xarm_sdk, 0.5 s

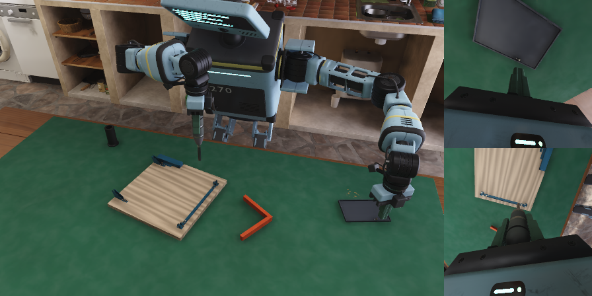R 513 -12 287, 0 -4 -100, -97 -26 1, 35. L 500 594 46, 0 0 -100, -49 87 0, 0. Base. Camera 1361 321 889, -76 -23 -60, -28 96 -1
right.set_servo_cartesian([512.8, -11.5, 287.3, 179.6, -2.0, -75.2])
right.set_gripper_position(269)
left.set_servo_cartesian([499.7, 593.9, 45.8, -180.0, 0.1, -150.8])
left.set_gripper_position(0)
base.move(0.0, 0.0, 0.0)

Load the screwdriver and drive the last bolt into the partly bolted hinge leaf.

right.set_servo_cartesian([512.5, -11.7, 288.2, 179.6, -2.0, -75.2])
right.set_gripper_position(195)
left.set_servo_cartesian([499.8, 595.1, 21.1, -179.7, -0.2, -146.5])
base.move(0.1, 0.1, 0.0)
